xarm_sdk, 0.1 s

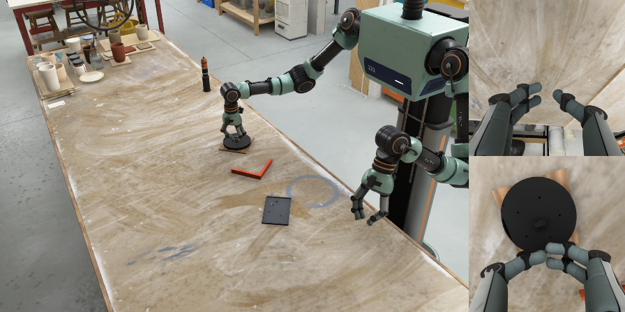R 520 -455 51, 0 0 -100, -53 85 0, 0, tips 0 -9 129, 12 7 131, -12 6 130. L 500 360 226, 36 10 -93, -18 98 4, 17, tips 0 18 146, 12 -16 146, -12 -16 146. Base. Camera 1213 1050 1108, -34 -75 -57, -89 45 -6
right.set_servo_cartesian([519.7, -454.7, 50.6, 179.8, -0.2, -147.9])
right.set_gripper_position(0)
right.move_thumb(0.0, -8.9, 129.4)
right.move_index(11.5, 6.9, 130.9)
right.move_middle(-11.5, 5.7, 130.0)
left.set_servo_cartesian([500.4, 359.5, 226.1, 177.6, 21.6, -170.3])
left.set_gripper_position(115)
left.move_thumb(0.0, 18.1, 145.9)
left.move_index(11.5, -16.0, 146.2)
left.move_middle(-11.5, -16.1, 146.4)
base.move(0.0, 0.0, 0.0)

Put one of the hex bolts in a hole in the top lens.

right.set_servo_cartesian([519.2, -452.6, 39.5, 180.1, 0.1, -147.9])
right.move_thumb(0.0, -7.9, 128.5)
right.move_index(11.5, 5.7, 130.0)
right.move_middle(-11.5, 6.0, 130.1)
left.set_servo_cartesian([500.4, 359.7, 226.0, 177.6, 21.6, -170.3])
left.move_thumb(0.0, 17.8, 145.8)
left.move_index(11.5, -15.2, 146.1)
left.move_middle(-11.5, -16.2, 146.3)
